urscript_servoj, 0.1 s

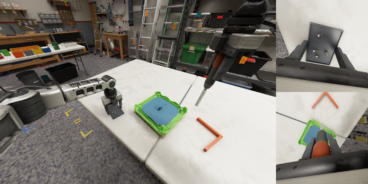R joints 125 62 -96 102 112 -110 144, 389 -302 325, 0 1 -100, -98 18 0, 35. L joints 79 17 -94 63 83 -79 -103, 542 101 13, 0 0 -100, 50 -86 0, 78. Torso joints 346. Base. Head -6 38. Camera 126 -9 472, 78 -8 -62, -10 -99 0
servoj([2.1747, 1.0750, -1.6796, 1.7833, 1.9579, -1.9154, 2.5100]) # right
rq_move(175) # right
servoj([1.3710, 0.3045, -1.6386, 1.1043, 1.4517, -1.3727, -1.7965]) # left
rq_move(75) # left
set_torso([0.346])
set_base([0.000, 0.000, 0.0000])
set_head([-0.1036, 0.6639])

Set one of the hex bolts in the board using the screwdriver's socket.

servoj([2.1767, 1.0749, -1.6782, 1.7834, 1.9593, -1.9178, 2.5112]) # right
rq_move(254) # right
servoj([1.3724, 0.3102, -1.6371, 1.1135, 1.4514, -1.3708, -1.7930]) # left
rq_move(89) # left
set_head([-0.1052, 0.6639])
